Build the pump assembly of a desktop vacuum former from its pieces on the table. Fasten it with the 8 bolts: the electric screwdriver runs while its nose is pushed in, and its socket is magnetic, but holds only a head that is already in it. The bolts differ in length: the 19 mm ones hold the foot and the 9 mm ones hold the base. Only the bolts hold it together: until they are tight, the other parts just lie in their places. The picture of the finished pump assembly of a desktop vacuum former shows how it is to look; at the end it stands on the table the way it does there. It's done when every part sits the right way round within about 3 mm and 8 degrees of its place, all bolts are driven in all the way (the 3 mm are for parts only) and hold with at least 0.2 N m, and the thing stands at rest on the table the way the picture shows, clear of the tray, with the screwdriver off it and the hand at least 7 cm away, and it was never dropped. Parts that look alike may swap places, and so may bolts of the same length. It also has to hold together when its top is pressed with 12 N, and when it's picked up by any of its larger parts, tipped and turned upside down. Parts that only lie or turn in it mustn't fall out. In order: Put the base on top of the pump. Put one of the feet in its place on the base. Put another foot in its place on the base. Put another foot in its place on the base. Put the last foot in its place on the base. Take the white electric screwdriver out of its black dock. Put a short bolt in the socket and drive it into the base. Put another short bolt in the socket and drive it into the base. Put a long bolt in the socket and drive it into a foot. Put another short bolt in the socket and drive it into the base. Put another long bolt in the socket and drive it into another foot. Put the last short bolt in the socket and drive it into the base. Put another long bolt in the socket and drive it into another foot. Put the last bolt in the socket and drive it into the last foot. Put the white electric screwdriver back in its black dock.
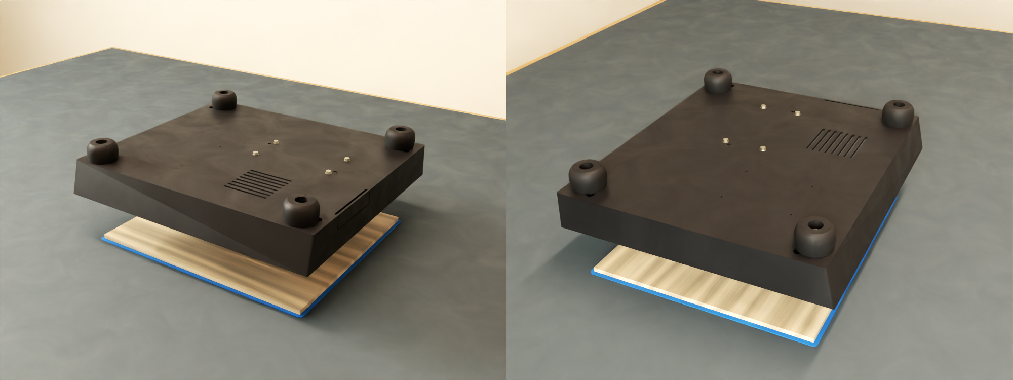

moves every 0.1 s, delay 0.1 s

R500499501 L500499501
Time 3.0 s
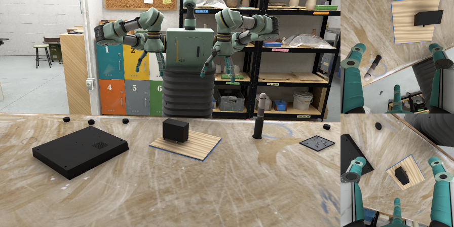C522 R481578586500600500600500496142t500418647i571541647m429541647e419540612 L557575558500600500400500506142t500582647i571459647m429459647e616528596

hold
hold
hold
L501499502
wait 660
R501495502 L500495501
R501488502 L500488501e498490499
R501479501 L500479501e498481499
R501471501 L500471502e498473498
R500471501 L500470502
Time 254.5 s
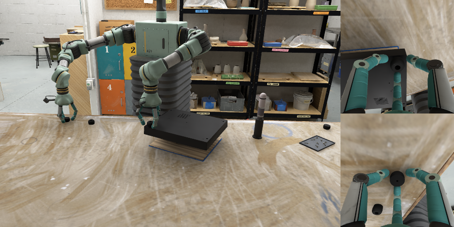C522 R357654610500600500522500597042t500472647i526515646m475514646e354570678 L479627543498600503400498506048t500532647i528484647m472484646e534544581

Rt500505500i497498500m504498500
Rt500505500i497498500m504498500
Rt500505500i497498500m504498500
Rt500500499i497498501m500499500
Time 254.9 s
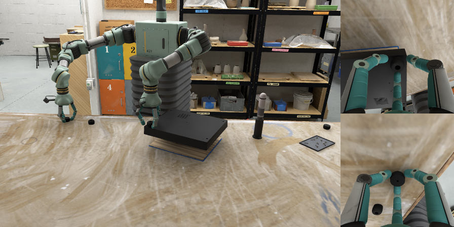C522 R357654610500600500522500597033t500477647i522513646m479513647e354570678 L479627543498600503400498506048t500532647i528484647m472484646e534544581

Rt500503499i498499500m503498499 L501494501
Rt500508496i491495496m510494495 L501488501
Rt500515494i485492492m517490491 L505479503500499500500
Rt500516493i482490490m520488489 L512473507500498500500
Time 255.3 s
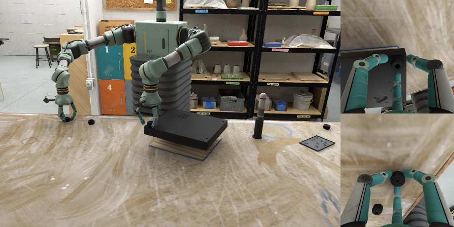C522 R357654610500600500522500597031t500478646i521512647m479512647e354570678 L479626543498600503400498506048t500532647i528484647m472484646e534543581

Rm519489490 L528473514499496500500e530476504
L544476522499495500500
L556480528499493500500
L562483532499493499500
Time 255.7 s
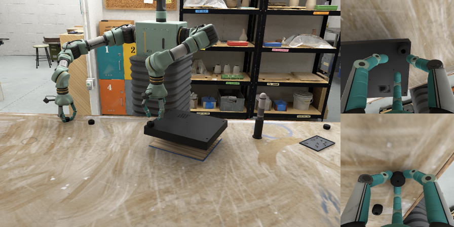C522 R357654610500600500522500598028t500480646i520511646m480512646e354570678 L487618547498600502400498502048t500532647i528484647m472484646e543536582

R502494501 L563484533499492499500
R501489501 L563484534500492499500
R500477501 L557485531500493499500
R500466501 L550486528500494499500
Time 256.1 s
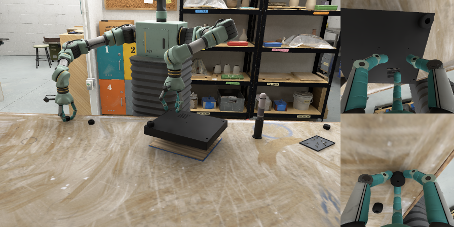C522 R358653610500600500522500598028t500480646i520511646m480512646e354570678 L505614556498600500400498495048t500532647i528484647m472484646e565530587

R500452500 L538489521500496499500e538503517
R500442501 L527492516500497499500
R500436500 L516496509
R499434501 L508498505500499500500
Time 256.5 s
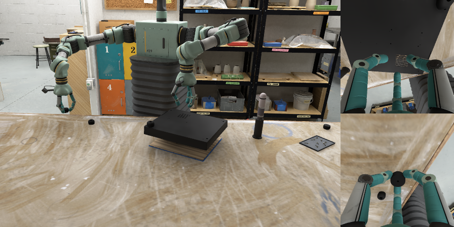C522 R357638610499600499522501597028t500480646i520511646m480512646e352563679 L519610563499600500401499489048t500532647i528484647m472484646e579530594

R500438501
R500445501i483490491
R501458501
R501470502
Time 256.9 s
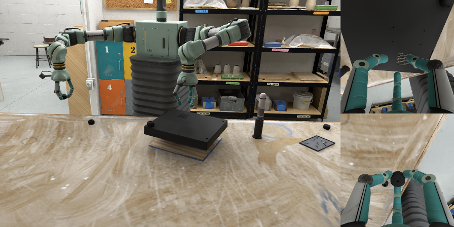C522 R357619610500600499522501597028t500480646i520511646m480512646e350552681 L520610564499600500401499488048t500532647i528484647m472484646e582531595

R501482502
hold
hold
hold
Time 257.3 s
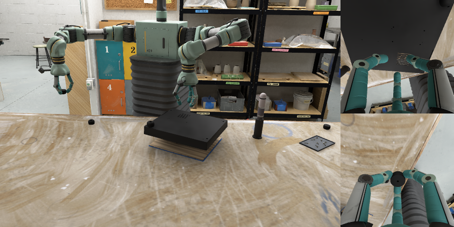C522 R357613610500600500522500597028t500480646i520511646m480512646e350548681 L520610564499600500401499488048t500532647i528484647m472484646e582531595

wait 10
Rm518488491
hold
hold
hold
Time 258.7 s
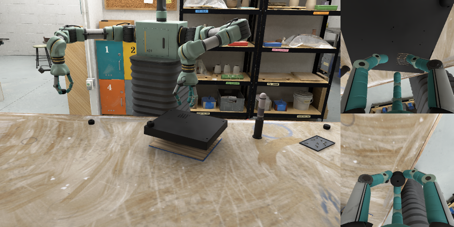C522 R357613610500600500522500597028t500480646i520511646m480512646e350548681 L520610564499600500401499488048t500532647i528484647m472484646e582530595

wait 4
Ri483489490
Rm519489490
hold
Ri483490491
hold
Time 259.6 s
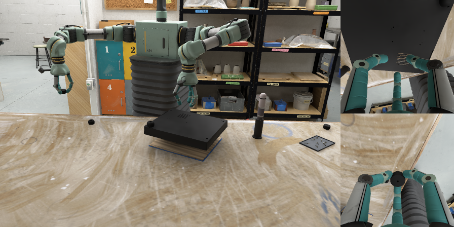C522 R357613610500600500522500597028t500479646i520511646m480512646e350548681 L520610564499600500401499488048t500532647i528484647m472484646e582530595

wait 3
B499502493
B498505478
B496509461
B494512447
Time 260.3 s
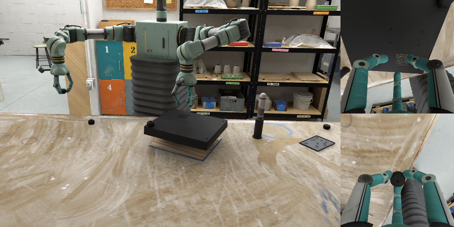C522 R357613612500600500524500597028t500479646i520511646m480512646e351548685 L519610563499600500401499490048t500532647i528484647m472484646e580531593

B493514437
B493515433
B493515435
B494514442
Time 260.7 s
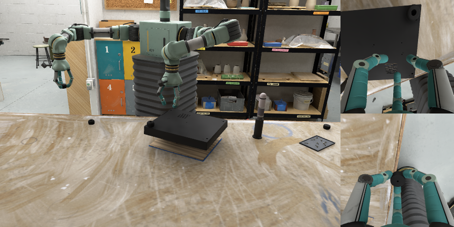C522 R350613635500600500539500592028t500480646i520511646m480512646e356548710 L502610561499600500400499506048t500532647i528484647m472484646e566530579

B495511454
B497507470
B499502487
hold
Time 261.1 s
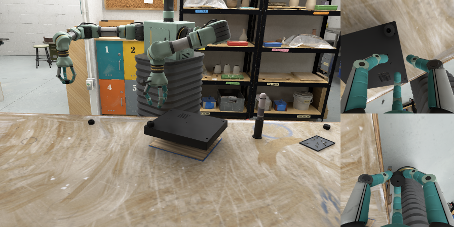C522 R347613657500600500553501585028t500480646i520511646m480512646e363548728 L486610560499600500402499521048t500532647i528484647m472484646e553530569

hold
hold
hold
hold
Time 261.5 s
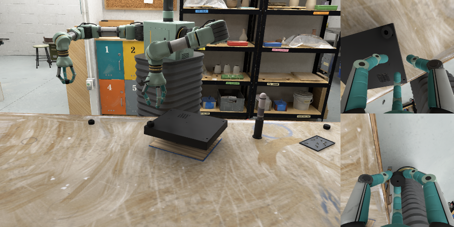C522 R346613659500600500554500584028t500480646i520511646m480512646e363548729 L484610561499600500403499522048t500532647i528484647m472484646e552530569

hold
Rm518488490
hold
hold
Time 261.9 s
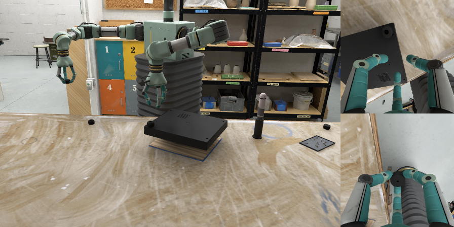C522 R346613659500600500554500584028t500479646i520511646m480512646e363548729 L484610561499600500403499522048t500532647i528484647m472484646e552530569

hold
Rt499514494
hold
Rm519489490
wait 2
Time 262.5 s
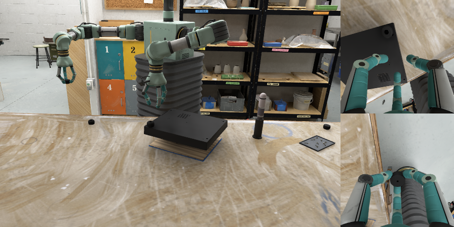C522 R346613659500600500554500584028t500479646i520511646m480511646e363548729 L484610561499600500403499522048t500532647i528484647m472484646e552530569

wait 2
Rt499514494
Rt499514494
Rt499514494
Rt499514494
Rt499514494
Rt499514494i483489491
Rt499514494
Rt499514494
Rt499514494
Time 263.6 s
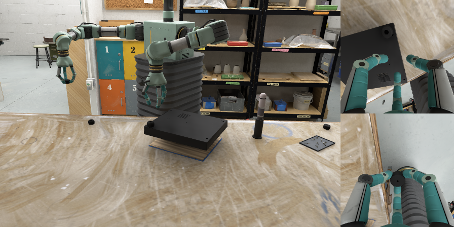C522 R346613659500600500554500584028t500479646i520511646m480511646e363548729 L484610561499600500403499522048t500532647i528484647m472484646e552530569

Rt499514494
Rt499514494
Rt499514494
Rt499514494
hold
Rt499515494
Rt499515494
Rt499515494
Rt499515493
Rt499515493
Rt499515493
Rt499514493
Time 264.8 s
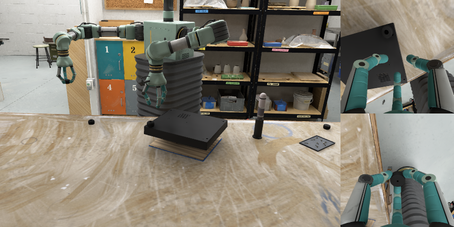C522 R346613659500600500554500584028t500479646i520511646m480512646e363548729 L484610561499600500403499522048t500532647i528484647m472484646e552530569

Rt499514493m518488490
Rt499514493
Rt499514494i482490491
Rt499515494
Rt499515494
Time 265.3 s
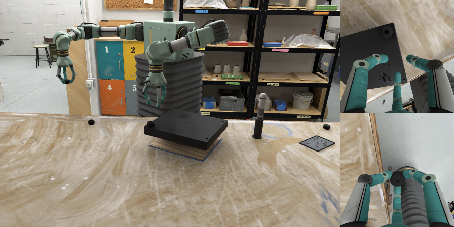C522 R346613659500600500554500584028t500479646i520511646m480511646e363548729 L484610561499600500403499522048t500532647i528484647m472484646e552530569

Rt499515494i483490491
hold
Rt499515493m518489490
Rt499515493 Lt500502500i502499500m498499500
R505498499498500498500t499515493 L499498504502500502500
R511496497496500496500t499515494 L496497507504501504500
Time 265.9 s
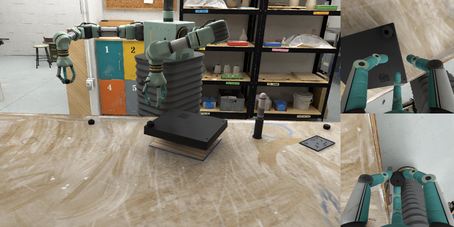C522 R346613659500600500554500584028t500479646i520511646m480511646e363548729 L484610561499600500403499522049t500533647i528484647m472484647e552530569

R522494493492500491500t499515494 L490496515508501509500
R534492489488500487500t499515494 L485494523512502514500
R547491484483500481500t499515493 L479492532517503520500
R557490480479500477500t499515493 L474490538521504525500
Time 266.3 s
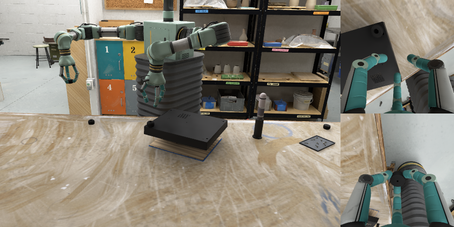C522 R354612656509599491554503584028t500479647i520511646m480511646e363550731 L480609566489599509404487523052t500534647i529483647m471483647e554532569

R563488478477500475500t499515493 L471489542523504529500
R565487477476500473500t499515493 L469489543524504530500
R566487477475500473500t499515493 L468489544525503531500
R567487477475500472500t499515493 L467490544525503531500
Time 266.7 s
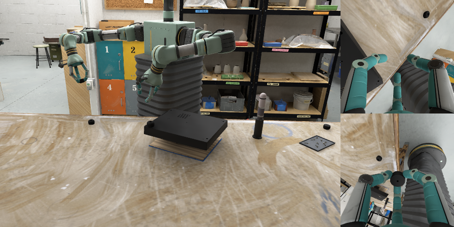C522 R371609649531590471555508583028t500479647i520511646m480511646e364557737 L472606577466589531411459521052t500534647i530483647m470483647e561541570

R567488477475500472500t499515493 L467490545525503532500
R568489476475500472500t499515493 L467491545524502532500
R568490475475501472500t499515493i483489491 L467491546524502532500e496544501
R568490474474501472500t499515493 L467491546524501532500
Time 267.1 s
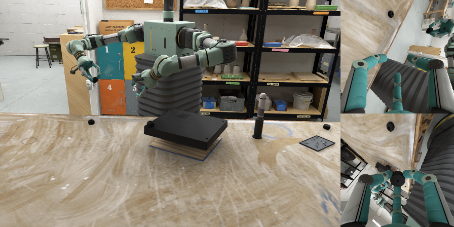C522 R393605641555567450558513581028t500479647i520511646m480511646e366569741 L461603592442562553431428509052t500534647i530483647m470483647e564552570

R567490475474501472500t499515493 L466492546524501533500
R566490476475501472500t499515493 L466492545523500532500
R561490478477501475500t499515493 L467493543519500528500
R555491480480501478500t499515493 L469495539515499521500
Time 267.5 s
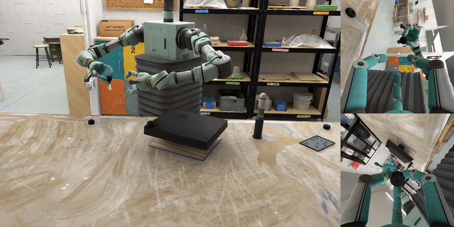C522 R417601631571527435563517576028t500479647i520511646m480511646e371586741 L449599608428519567463408486052t500534647i530483647m470483647e560569571

R542493485484500483500t499515493 L474496531510499514500
R529495489489500487500t499515493 L481497523
R516496494t499515493 L489498514
R509497498497500496500t499515493
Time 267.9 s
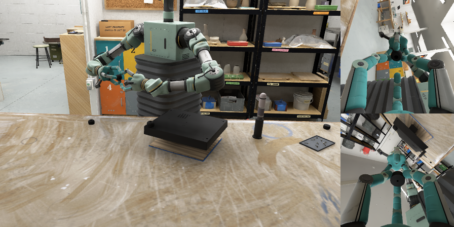C522 R430598626573503432567517573028t500479647i520511646m480511646e380602737 L441597618426500567477406475052t500534647i530483647m470483647e554584574

Rt499515493m518490491
R502499501t499515493
Rt499515493 L500499501
Rt499515493m518489491
Rt499515493
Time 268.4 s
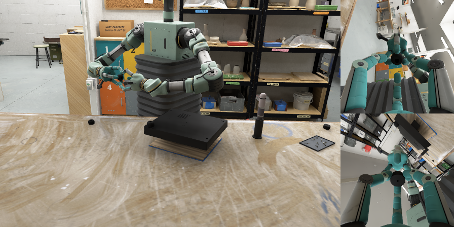C522 R431598625573500432567517572028t500479647i520511646m481512646e382605736 L440597619426499567478406475052t500534647i530483647m470483647e552585574

Rt499515493
Rt499515493
Rt499515493
Rt499515493
Rt499515493i483490491
Rt499515493
Rt499515493
Rt499515493
Rt499515493
Rt499515493
Rt499515493
Rt499515493
Rt499515493
Rt499515493
Rt499515493
Rt499515493
Rt499515493
Rt499515493
Rt499515493
Rt499515493
Rt499515493
Rt499515493
Rt499515493
Rt499515493
Rt499515493i483491491
Rt499515493m518488491 L498499504
Rt499515493 L495499506
Rt499515493i483490491 L491499510
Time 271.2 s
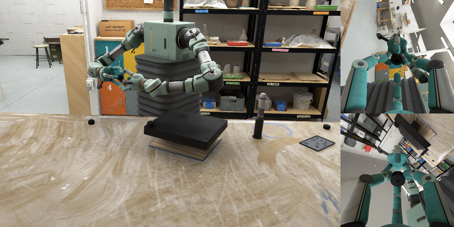C522 R431598625573500432567517572028t500480647i520511646m480511646e382605736 L440598619426500567478406475052t500534647i530483647m470483647e552585574

Rt499515493 L488499513
Rt499515493 L488499513
Rt499515493m518489490 L490499510
Rt499515493 L494499507
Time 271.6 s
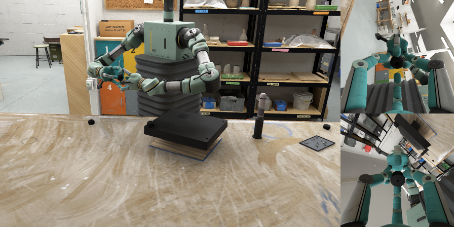C522 R431598625573500432567517572028t500480647i520511646m480511646e382605736 L437598621426499567478406475052t500534647i530483647m470483647e548586574

Rt499515493
Rt499515493
Rt499515493
Rt499515493 Lt500498500i499500500m501500500
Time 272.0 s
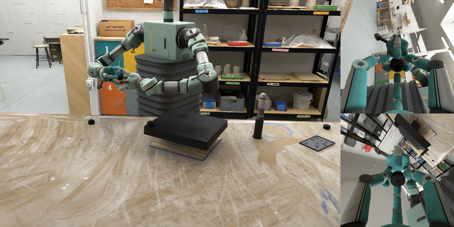C522 R431598625573500432567517572028t500480647i520511646m480511646e382605736 L435598623426500567478406475052t500534647i530483647m470483647e547587574

Rt499515493 Lt500494500i496502500m504502500
Rt499515493
Rt499515493 Lt500494500i496503500m504502500
Rt499515493 Lt500494500i496503500m504502500
Rt499515493 Lt500494500i496503500m504502500
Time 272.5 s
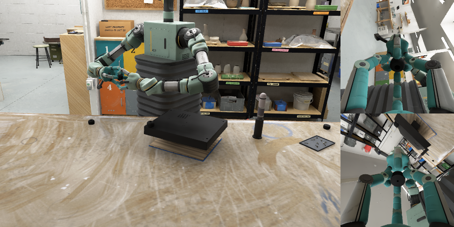C522 R431598625573500432567517572028t500480647i520511646m480511646e382605736 L435598623426500567478406475043t500528647i526485647m474485647e547587574

Rt499515493 Lt500494500i496502500m504503500
Rt499515493 Lt500499499i496502500m504503500
Rt499515493 Lt500500499i496502500m504503500
Rt499515493 Li495502500m504502500
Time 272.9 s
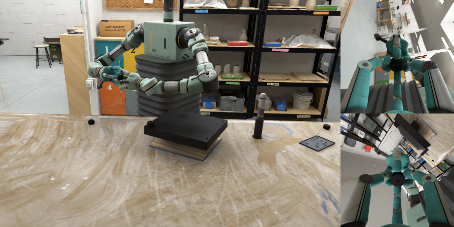C522 R431598625573500432567517572028t500480646i520511646m480511646e382605736 L435598623426500567478406475033t500524647i521488647m479488647e547587574

Rt499515493 Lt500494498i495502498m505502498
Rt499515493 Lt500487495i489506494m511506494
Rt499515493 Lt500482493i482510490m518510490
Rt499515493 Li482511490m518510490
Rt499515493
Rt499515493
Rt499515493
Rt499515493
Rt499515493
Rt499515493
Rt499515493m518489491 Lm517511491
Rt499515493
Rt499515493
Rt499515492
Rt499515492i483489491
Rt499515493
Rt499515493
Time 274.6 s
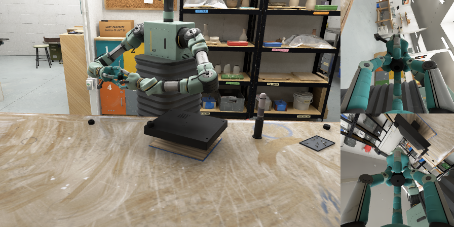C522 R431598625573500432567517572028t500480646i520511646m481512646e382605736 L435598623426500567478406475029t500522646i520489646m480489646e547587574

Rt499515493
Rt499515493 Li483511490
Rt499515493
Rt499515493i483490491
Rt499515493
Rt499515493
Rt499515493
Rt499515493
Rt499515493
Rt499515493
Rt499515493
Rt499515493
Rt499515493
Rt499515493 Li483512491
Rt499515493
Rt499515493
Rt499515493
Rt499513494i485491492m517490491
Rt500506498i493496497m508495497
Rt500499500i500500501m499500500
Rt500498500i501501500m498501500
Rt500497500i502501500m497501500
Rt500497500i503502500m497502500
Rt500490500i508505500m492504500 Lm516511491
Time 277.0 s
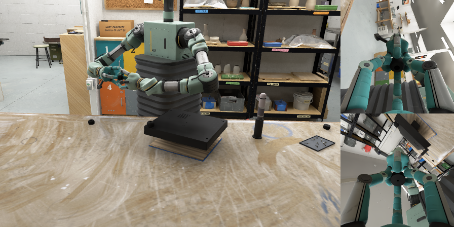C522 R431598625573500432567517572033t500477647i523512646m479513647e382605736 L435598623426500567478406475029t500522646i520489646m481489646e547587574

Ri508505500
Rt500493500i504503500
Rt500497500
hold
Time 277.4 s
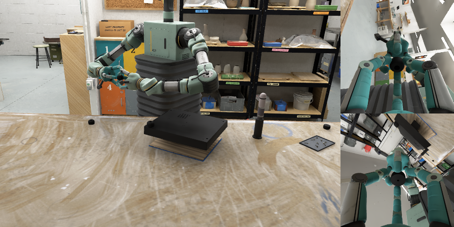C522 R431598625573500432567517572051t500467647i530517646m471517647e382605736 L435598623426500567478406475029t500522646i520489646m480489646e547587574

Lm516512491
hold
R498498503 L503498498
R494498507t500501500m501500500 L507498495
R485499514500500501500 L512499490499500499500e510491499
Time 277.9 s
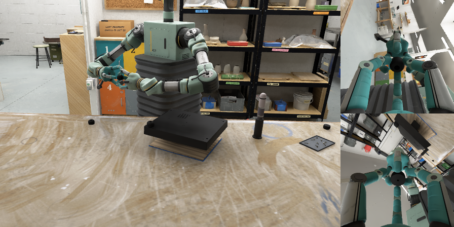C522 R431598626573500432567517572052t500466647i529517646m471517647e382605736 L435598623426500567478406475029t500522646i520489646m480489646e547587574

R476501521501500502500 L518500485498500498500
R471509515506500508500 L525501476496500495500
R470520503514500515500 L533504466492500491500
R472529488521500523500 L541505457489500488500
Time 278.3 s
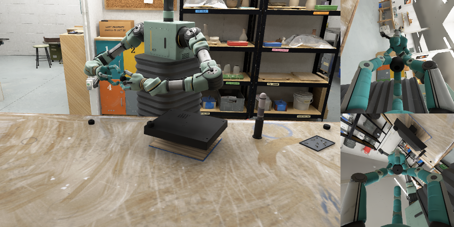C522 R423599630573505432566518573051t500467647i529517646m472517647e381601741 L441598618426504567475406477029t500522646i520489646m480489646e552583574

R472534478525500527500 L546507451486500485500
R473537474527500530500 L550507448485500484500
R474538472528500531500 L551507447485500483500e531457501
R474538472528501532500 L552507448485500482500i483512490
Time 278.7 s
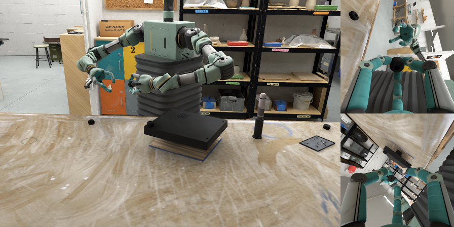C522 R415612624567542439561516578050t500467647i529517646m472517647e372588733 L454601602428525565461408491029t500522646i520489646m480489646e563570573

R474538472528501532500 L551507448485500482500
R474539473528501532500 L550507448485500482500
R474539473528500532500 L549507447484500483500m517511491
R475540473528500532500 L549507446484500483500
